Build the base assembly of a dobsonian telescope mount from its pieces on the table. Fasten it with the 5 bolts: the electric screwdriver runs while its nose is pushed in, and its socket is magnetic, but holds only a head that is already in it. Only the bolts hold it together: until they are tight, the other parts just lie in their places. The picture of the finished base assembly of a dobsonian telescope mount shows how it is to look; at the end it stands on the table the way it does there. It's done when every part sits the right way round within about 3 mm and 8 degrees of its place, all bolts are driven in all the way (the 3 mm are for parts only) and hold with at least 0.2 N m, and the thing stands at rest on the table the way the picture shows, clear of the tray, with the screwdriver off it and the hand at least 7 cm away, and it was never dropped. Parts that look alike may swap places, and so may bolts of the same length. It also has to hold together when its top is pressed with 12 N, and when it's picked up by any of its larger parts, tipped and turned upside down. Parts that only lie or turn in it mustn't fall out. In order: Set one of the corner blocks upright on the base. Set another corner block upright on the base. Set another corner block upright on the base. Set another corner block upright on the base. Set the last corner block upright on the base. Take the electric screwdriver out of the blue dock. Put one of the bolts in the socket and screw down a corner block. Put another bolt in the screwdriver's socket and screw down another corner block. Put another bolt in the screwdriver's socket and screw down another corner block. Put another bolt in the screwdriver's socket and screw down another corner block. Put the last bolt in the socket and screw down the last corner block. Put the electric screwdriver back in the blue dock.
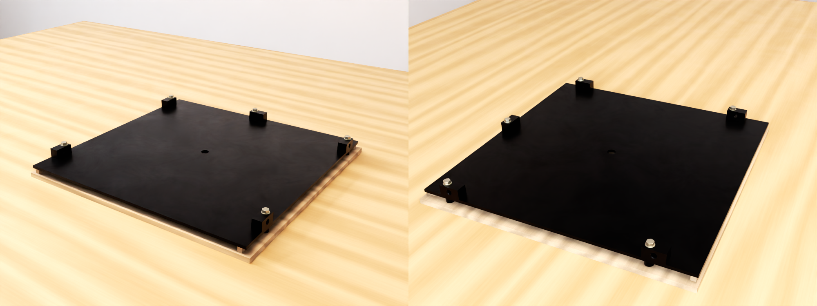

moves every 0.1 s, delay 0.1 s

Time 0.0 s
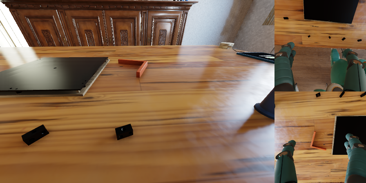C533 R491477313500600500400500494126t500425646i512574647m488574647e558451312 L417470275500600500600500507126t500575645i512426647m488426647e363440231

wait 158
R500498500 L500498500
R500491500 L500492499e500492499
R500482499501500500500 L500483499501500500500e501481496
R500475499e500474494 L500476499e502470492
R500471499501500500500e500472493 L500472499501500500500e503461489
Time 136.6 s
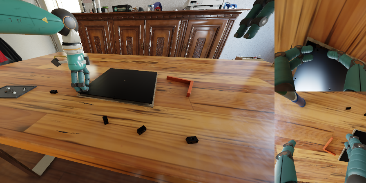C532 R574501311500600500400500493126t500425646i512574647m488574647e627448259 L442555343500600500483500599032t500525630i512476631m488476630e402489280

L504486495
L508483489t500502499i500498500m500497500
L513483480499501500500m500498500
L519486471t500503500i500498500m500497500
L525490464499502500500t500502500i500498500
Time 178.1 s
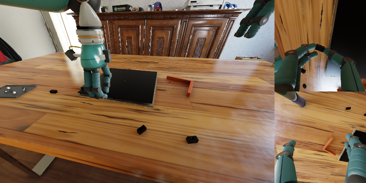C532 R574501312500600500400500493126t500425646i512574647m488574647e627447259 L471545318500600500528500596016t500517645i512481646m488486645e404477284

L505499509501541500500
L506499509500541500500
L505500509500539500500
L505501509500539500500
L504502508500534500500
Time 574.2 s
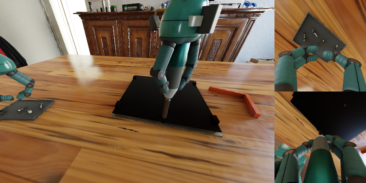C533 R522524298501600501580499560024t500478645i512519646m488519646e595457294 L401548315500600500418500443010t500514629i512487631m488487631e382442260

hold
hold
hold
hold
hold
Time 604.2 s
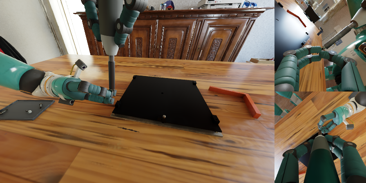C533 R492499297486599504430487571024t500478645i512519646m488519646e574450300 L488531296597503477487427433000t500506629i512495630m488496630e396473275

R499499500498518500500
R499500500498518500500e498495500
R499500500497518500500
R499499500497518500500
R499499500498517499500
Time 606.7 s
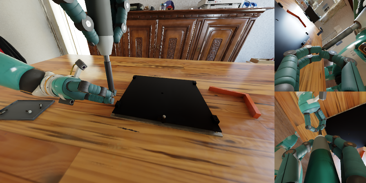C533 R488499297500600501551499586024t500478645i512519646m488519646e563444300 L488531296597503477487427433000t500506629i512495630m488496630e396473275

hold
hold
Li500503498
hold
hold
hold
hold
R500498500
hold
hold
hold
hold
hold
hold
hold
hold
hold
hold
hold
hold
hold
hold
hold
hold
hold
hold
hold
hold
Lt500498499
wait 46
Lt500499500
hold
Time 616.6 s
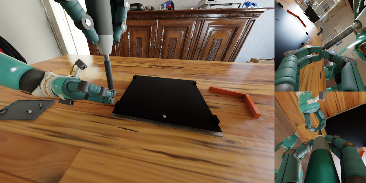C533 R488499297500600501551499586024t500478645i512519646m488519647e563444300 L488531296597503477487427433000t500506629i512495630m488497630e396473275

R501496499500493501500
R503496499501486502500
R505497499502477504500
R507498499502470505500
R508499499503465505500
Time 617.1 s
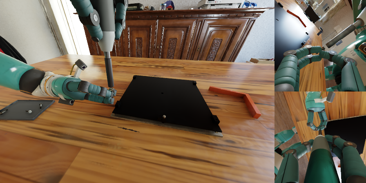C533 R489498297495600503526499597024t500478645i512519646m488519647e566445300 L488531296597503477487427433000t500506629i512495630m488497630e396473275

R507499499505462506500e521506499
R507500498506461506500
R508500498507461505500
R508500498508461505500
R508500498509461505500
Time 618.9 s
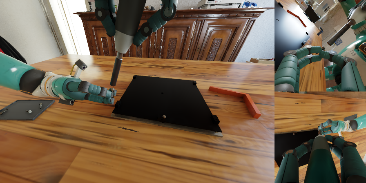C533 R498498295466594508408465517024t500478645i512519646m488518647e592455295 L488531296597503477487427433000t500506629i512495630m488497630e396473275

hold
hold
hold
hold
hold
hold
hold
hold
hold
hold
hold
hold
hold
hold
hold
hold
hold
hold
hold
hold
hold
hold
hold
hold
hold
hold
hold
hold
hold
hold
hold
hold
hold
hold
hold
hold
hold
hold
hold
hold
hold
hold
hold
hold
hold
hold
hold
hold
hold
hold
hold
hold
hold
hold
hold
hold
hold
hold
hold
hold
hold
hold
hold
hold
hold
hold
hold
hold
hold
hold
hold
hold
hold
hold
hold
Rm500483494
hold
hold
hold
hold
hold
hold
hold
hold
hold
hold
hold
hold
hold
hold
hold
hold
hold
hold
hold
hold
hold
hold
hold
hold
hold
hold
hold
hold
hold
hold
hold
hold
hold
hold
hold
hold
hold
hold
hold
hold
hold
hold
hold
hold
hold
hold
hold
hold
hold
hold
hold
Ri500482494
hold
hold
Ri500482493
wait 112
Ri500481493
hold
hold
hold
hold
hold
hold
hold
hold
hold
hold
hold
hold
hold
hold
hold
hold
hold
hold
hold
hold
hold
hold
hold
hold
hold
hold
hold
hold
hold
R500500500
R500503500
R500505500
R500504500
R500503501
R500502500
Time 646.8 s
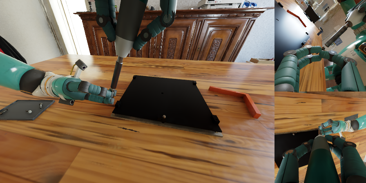C533 R498500296466594508408465517024t500478645i512519646m488518647e592457295 L488531297597503477487427433000t500506629i512495630m488497630e396473275

R500502500
hold
R500500500
R499500500
R498500500
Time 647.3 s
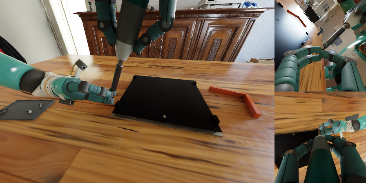C533 R498501296466594508408465517024t500478645i512519646m488518647e592457295 L488531297597503477487427433000t500506629i512495630m488497630e396473275

R497499501500500499500
R496499501500500498500
R495499501499500496500
R494498501498501495500m500483493
R493498501497505494500
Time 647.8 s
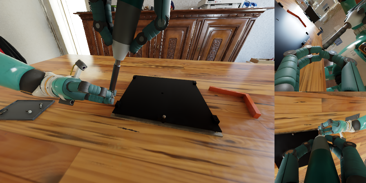C533 R496501296468595507407468518024t500478645i512519646m488518647e589457297 L488532296597503477487427433000t500506629i512495630m488497630e396473275

R493498501496509494500
R493498501495514494500
R494498501495517495500
R495498501495518495500
R496499501496518496500
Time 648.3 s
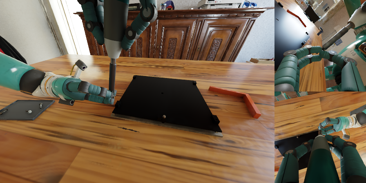C533 R493501297480598505410479538024t500478645i512519646m488518646e579453299 L488532296597503477487427433000t500506629i512495630m488497630e396473275

R497500500496518498500
R499500500497518499500e496495500
R500500500497518499500t500523490
R499499500497518500500
R499499500497518500500
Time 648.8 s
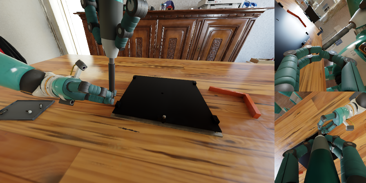C533 R492501297485599504428487568024t500478645i512519646m488518646e574451300 L488532296597503477487427433000t500506629i512495630m488497630e396473275

R499499499498518500500
R499499499498517499500
R499499500497517499500
R499499500497518500500
R499499500498518500500
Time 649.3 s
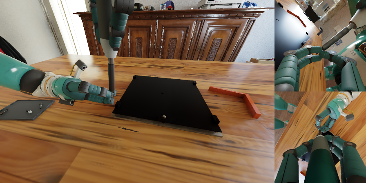C533 R491501297488599504455491589024t500478645i512519646m488518646e573450300 L488531296597503477487427433000t500506629i512495630m488497630e396473275

R499499500498518500500i500481492
R499498500498518500500e497494500
R499498500498518500500m500483494
R498498500498518500500
R499498500498518499500
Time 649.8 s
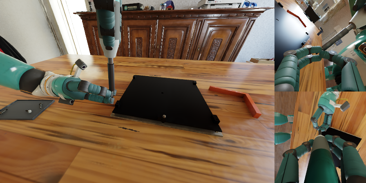C533 R491500297489599504488495599024t500478645i512519646m488518647e571448300 L488531297597503477487427433000t500506629i512495630m488497630e396473275

R499498499498518499500
R499498500498518500500
R499498500498518500500
R498499500498518500500
R498499500499518500500
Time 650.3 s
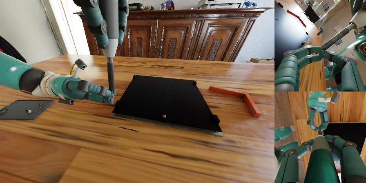C533 R490500297492600503522499597024t500478645i512519646m488518647e569447300 L488531297597503477487427433000t500506629i512495630m488497630e396473275

R499498500499518500500
R498498500498515498500
R495499501498510495500
R493499501499505494500
R495498500499502496500
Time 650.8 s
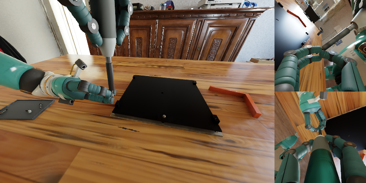C533 R489500297497600502550500587024t500478645i512519646m488518647e565446300 L488531297597503477487427433000t500506629i512495630m488497630e396473275

R499497500
R501497500
L500500500
hold
hold
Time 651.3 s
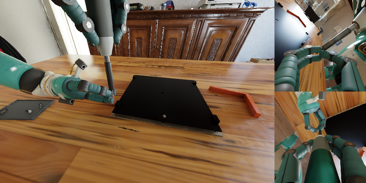C533 R488500298500600501551499586024t500478645i512519646m488518647e562445300 L488531296597503477487427433000t500506629i512495630m488497630e396473275

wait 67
Li500503498
Lt500499500i500501499m500501500
Lt500501500i500499500m500499500
Lt500502500i500498500m500498500
Lt500503500i500497500m500497500
R500498500 Lt500504500i500496500m500496500
Lt500507500i500492500m500491500
Lt500506500i500493500m500492501
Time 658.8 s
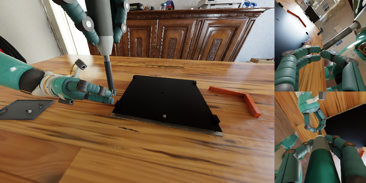C533 R488499298500600501551499586024t500478645i512519646m488518647e562445300 L488531296597503477487427433000t500510629i512492630m488494630e396473275

Lm500494501
Lt500502500
Lm500498500
Li500499500
hold
L498501500
R500497499 L495501501
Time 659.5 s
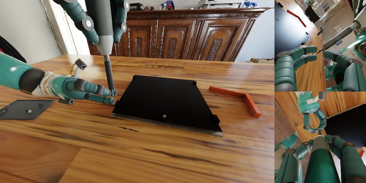C533 R488499298500600501551499586024t500478645i512519646m488518647e562445300 L488531296597503477487427433013t500516629i512485630m488485630e396473275

R500495500 L489501503e500497500
R501493500 L483502504
R505493503 L478500505504501502500
R511494507500499500500 L473498504510501504500
R521496513500498500500 L471492504517502507500
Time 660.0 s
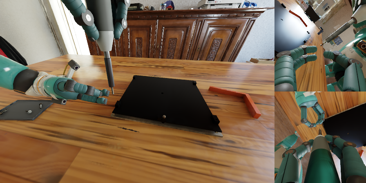C533 R489498298500600501551499586024t500478645i512519646m488518647e563444300 L481532298597505477487428431014t500516629i512485631m488485630e394471274

R530498518500497500500 L470488502523503510500
R536500523500496500500e535501496 L470484502529505512500
R540502526500495500500 L470483501532508514500
R542504527500496500500 L470482501532511515500
R542504527500496500500 L471482501530513515500
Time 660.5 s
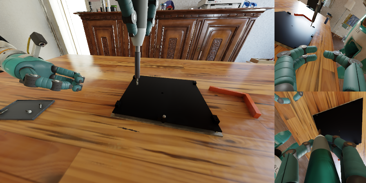C533 R503497307500600501546499589024t500478645i512519646m488518647e579445298 L466527299593530478492459409014t500516629i512485631m488485630e384454265

R542505527500495499500 L470481500530516515500
R541505527501495499500 L471481500528518515500
R541506527501496500500e528502488 L471482501527519516500
R542507526500496500500 L472482501525521516500
R543507527500496500500 L471482501523523517500
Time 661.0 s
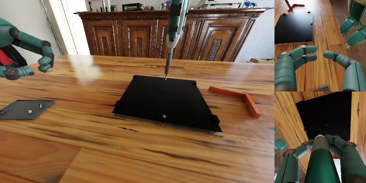C533 R528501324500600502538499593024t500478645i512519646m488518647e596448293 L447517300570569484465513407014t500516629i512485631m488485630e379436252

R542508527500496500500 L471483500522524518500
R541508526500495500500 L471483500520526518500
R540508525501495499500 L471483500517527518500
R541509526501496499500 L471483501515528519500
R541510526500496500500e508503495 L472484501513528519500
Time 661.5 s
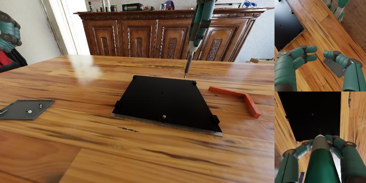C533 R552506338500600501530499596024t500478645i512519646m488518647e607452287 L431508300537593491422526444014t500516629i512485631m488485630e377428243

R537512524500496500500 L474485500510526518500
R531513520501497500500 L478486500507523517500
R520514514501498500500 L483490500505518513500
R512512509501498499500 L489494500503512509500
R505509504 L494497500501506505500
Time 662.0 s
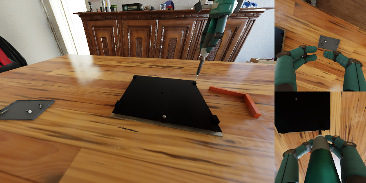C533 R570513350499600501524499597024t500478645i512519646m488518647e609455286 L417500301504600499401504488014t500516629i512485631m488485630e377425239

R501506501500500500500 L498499500
hold
hold
hold
hold
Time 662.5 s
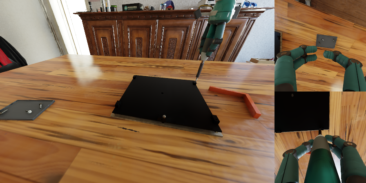C533 R571516351500600501523499597024t500478645i512519646m488518647e609457286 L415499301500600500400500493014t500516629i512485631m488485630e377424238

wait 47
R500500500
R500501501
R500502501
R500501501
R500501500
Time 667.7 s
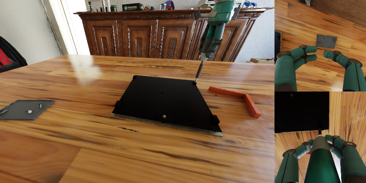C533 R571517352500600501523499597024t500478645i512519646m488518647e609457286 L415499301500600500400500493014t500516629i512485631m488485630e377424238

R500501500
R500502500
hold
R500501499
hold
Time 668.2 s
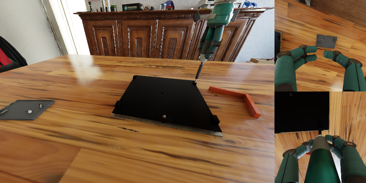C533 R571518352500600501523499597024t500478645i512519646m488518647e609458287 L415499301500600500400500493014t500516629i512485631m488485630e377424239

hold
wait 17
R500499500
R500501500
R501503500
R501504500
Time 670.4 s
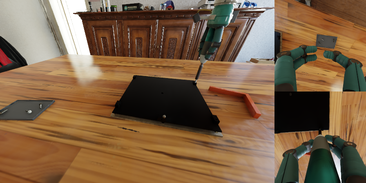C533 R571519352500600501523499597024t500478645i512519646m488518647e609458286 L415499301500600500400500493014t500516629i512485631m488485630e377424238

R500502500
R499501500
R500501500
R500501500
R500501500
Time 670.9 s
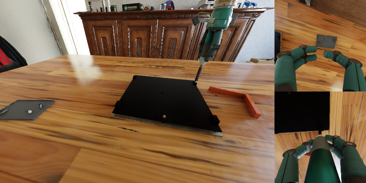C533 R571521352500600501523499597024t500478645i512519646m488518647e609459286 L415499301500600500400500493014t500516629i512485631m488485630e377424238

R500501499
R500501499
R500500500
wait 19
R500502500
R500503500
R500504500
